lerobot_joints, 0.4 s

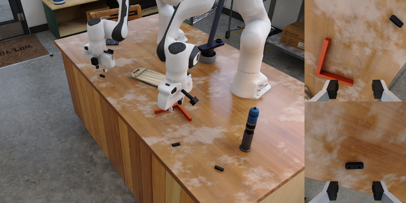R joints -1 34 15 117 -16 31 4, 632 -208 58, 0 0 -100, -37 93 0, 50. L joints 61 23 -60 139 36 35 -101, 540 379 124, -1 1 -100, 96 27 -1, 50. Camera 1173 1180 917, -43 -67 -60, -84 55 -2
{"right_j1.pos": -0.6, "right_j2.pos": 33.8, "right_j3.pos": 14.9, "right_j4.pos": 116.8, "right_j5.pos": -15.7, "right_j6.pos": 31.4, "right_j7.pos": 3.5, "right_grip.pos": 62, "left_j1.pos": 61.1, "left_j2.pos": 22.7, "left_j3.pos": -59.9, "left_j4.pos": 139.0, "left_j5.pos": 35.6, "left_j6.pos": 35.0, "left_j7.pos": -101.0, "left_grip.pos": 62}

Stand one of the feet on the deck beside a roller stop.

{"right_j1.pos": -0.6, "right_j2.pos": 33.9, "right_j3.pos": 14.9, "right_j4.pos": 116.7, "right_j5.pos": -15.7, "right_j6.pos": 31.5, "right_j7.pos": 3.4, "right_grip.pos": 62, "left_j1.pos": 38.4, "left_j2.pos": 31.4, "left_j3.pos": -46.2, "left_j4.pos": 127.4, "left_j5.pos": 39.2, "left_j6.pos": 36.0, "left_j7.pos": -135.0, "left_grip.pos": 62}
